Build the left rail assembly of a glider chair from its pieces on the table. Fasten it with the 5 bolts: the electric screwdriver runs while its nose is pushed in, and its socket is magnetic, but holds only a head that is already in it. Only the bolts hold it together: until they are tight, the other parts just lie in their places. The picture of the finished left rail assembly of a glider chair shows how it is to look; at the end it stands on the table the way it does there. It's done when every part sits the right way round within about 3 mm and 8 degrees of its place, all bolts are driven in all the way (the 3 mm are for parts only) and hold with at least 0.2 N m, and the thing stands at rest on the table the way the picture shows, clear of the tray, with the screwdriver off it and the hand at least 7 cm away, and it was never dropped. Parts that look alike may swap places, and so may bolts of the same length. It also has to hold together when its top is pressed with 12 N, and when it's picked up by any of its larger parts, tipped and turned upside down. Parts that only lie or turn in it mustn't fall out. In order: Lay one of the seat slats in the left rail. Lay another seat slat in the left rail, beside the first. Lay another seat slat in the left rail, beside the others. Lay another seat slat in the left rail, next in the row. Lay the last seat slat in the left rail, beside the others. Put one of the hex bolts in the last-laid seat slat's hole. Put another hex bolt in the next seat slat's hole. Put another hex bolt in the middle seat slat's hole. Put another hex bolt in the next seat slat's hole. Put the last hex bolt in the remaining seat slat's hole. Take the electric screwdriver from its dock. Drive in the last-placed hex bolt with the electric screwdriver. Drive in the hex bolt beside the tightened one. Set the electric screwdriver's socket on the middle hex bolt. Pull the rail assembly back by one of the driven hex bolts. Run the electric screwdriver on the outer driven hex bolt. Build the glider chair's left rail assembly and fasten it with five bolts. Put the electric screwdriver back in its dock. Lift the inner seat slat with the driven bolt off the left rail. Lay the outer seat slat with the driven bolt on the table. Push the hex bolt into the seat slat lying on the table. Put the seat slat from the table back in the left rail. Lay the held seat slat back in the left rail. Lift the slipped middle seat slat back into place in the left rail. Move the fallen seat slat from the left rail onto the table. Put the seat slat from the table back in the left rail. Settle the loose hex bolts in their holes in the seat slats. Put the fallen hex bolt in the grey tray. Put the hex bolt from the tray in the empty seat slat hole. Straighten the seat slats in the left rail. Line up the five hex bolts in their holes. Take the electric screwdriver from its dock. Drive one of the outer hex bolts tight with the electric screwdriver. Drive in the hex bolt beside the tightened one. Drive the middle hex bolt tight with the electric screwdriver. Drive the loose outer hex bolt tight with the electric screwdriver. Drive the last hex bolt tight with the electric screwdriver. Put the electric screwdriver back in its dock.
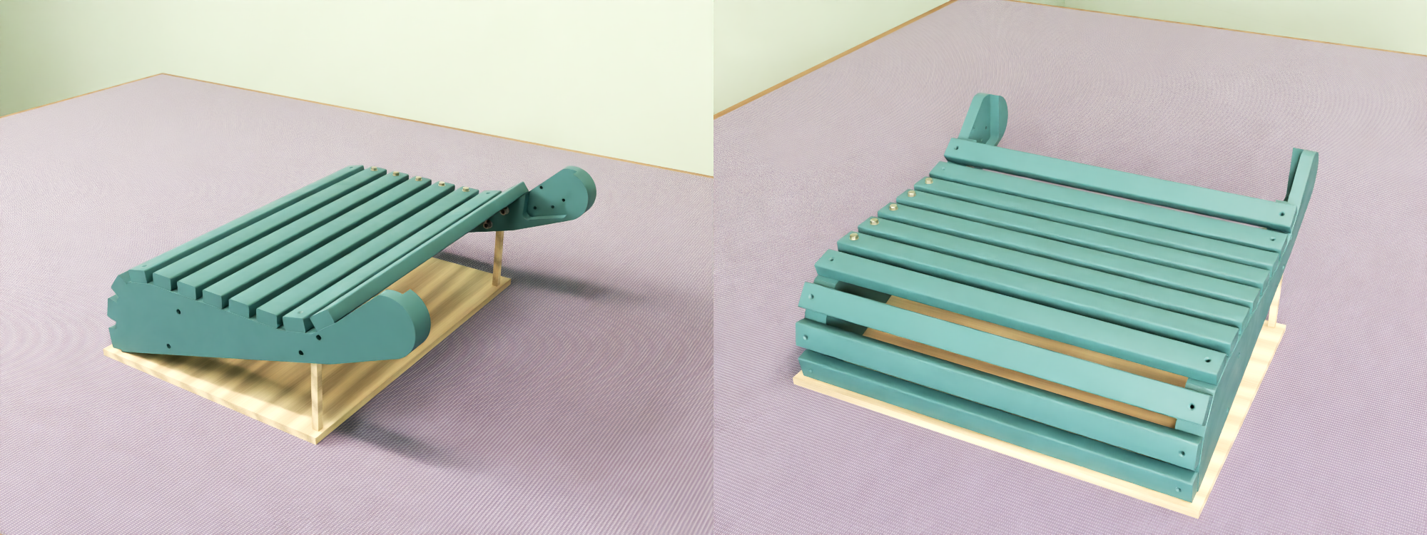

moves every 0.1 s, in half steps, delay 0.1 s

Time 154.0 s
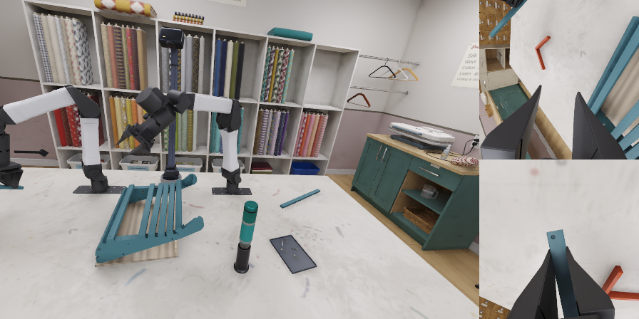C522 R298617426486597481597510479018 L404564422426562472561578512044

R493436348436458525500 L519346508463524556500
R502436351436458525500 L521362513464524550500
R509434355437456523500 L518384516467522540500
R517430357437456523500 L516414517474518530500
R524428361437456521500 L510442515
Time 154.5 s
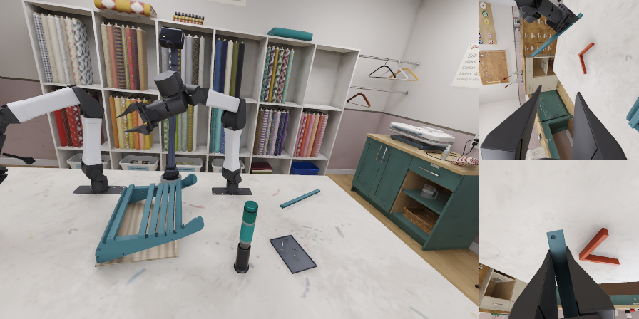C522 R298611406484587453599516496018 L406542421411535472538592494044

R531428365438454519500 L507466512488510513500
R537426367440454520500
R543422369438452519500
R548416372438452519500
R555414377440452520500
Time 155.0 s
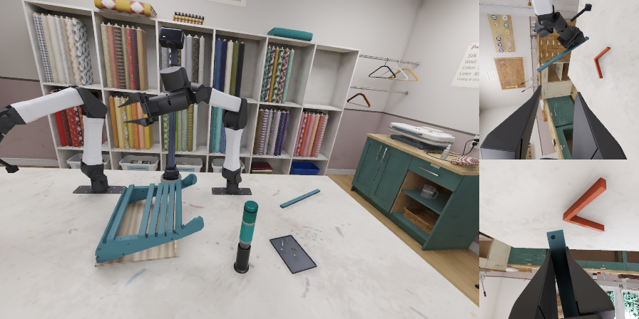C522 R303603387490570429596525511018 L407537422407527475531594487044

R560414380441452518500
R567416386443450517500
R571420392445450515500
R577424400447450516500
R583426408447450516500
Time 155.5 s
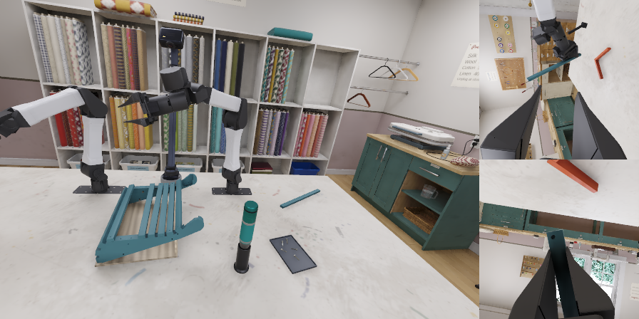C522 R312593370504549413590536525018 L407537422407526475530594486044

R589430416449450516500
R595430424449450516500
R598428431449450516500
R600424436447450518500
R602424443447450518500
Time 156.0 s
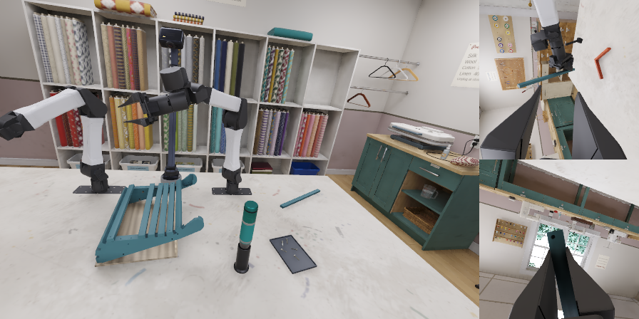C522 R325583358523529407580549535018 L407537422407526475530594486044

R606424450447450518500
R610424459449452518500
R613424469449452518500
R615424478446454520500
R617428484446454520500
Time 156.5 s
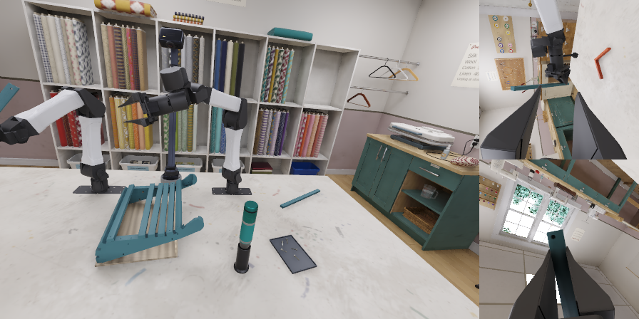C522 R341572350544509411567564539018 L407537422407526475530594486044

R609432490449458518500
R595436495454462516500
R584438498458468515500
R573440499461472513500
R577436502459472513500
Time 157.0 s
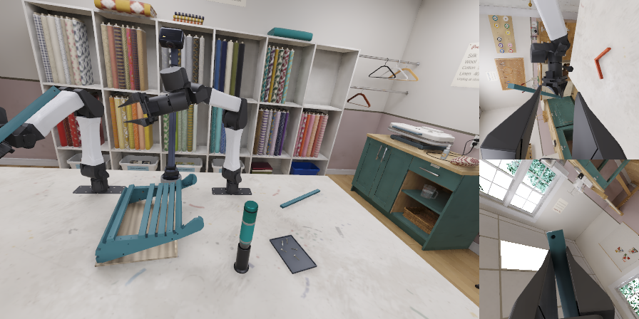C522 R357562348562494421553577536018 L407537422407526475530594486044

R588424507454468516500
R600414515447466516500
R612404523441462516500
R618398531437462517500
R620398538435462516500
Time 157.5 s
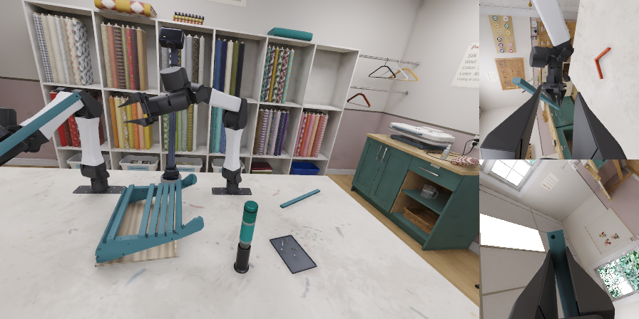C522 R370555349573485434544585529018 L407537422407526475530594486044

R621402544433462514500
R619408550434464512500
R615410555435466510500
R611412562435468508500
R596418562440472507500
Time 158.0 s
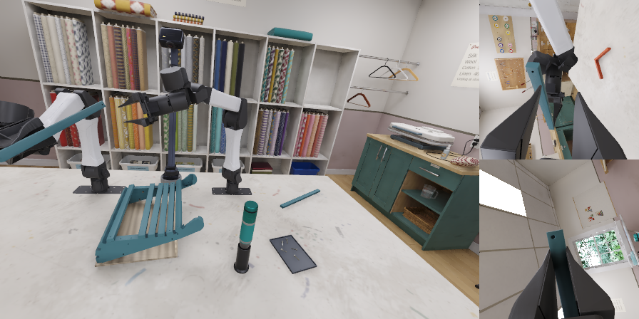C522 R389544355586474456534593512018 L407537422407526475530594486044

R577428556444476504500
R552442542
R531460528
R516472517
R510478509483496501500
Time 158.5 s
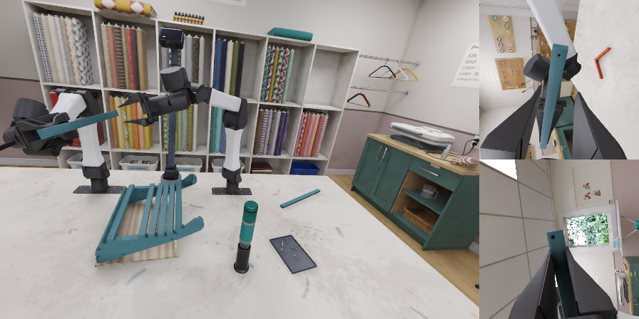C522 R402535363591468473532595495018 L407537422407526475530594486044

hold
hold
hold
hold
R505486504492498500500
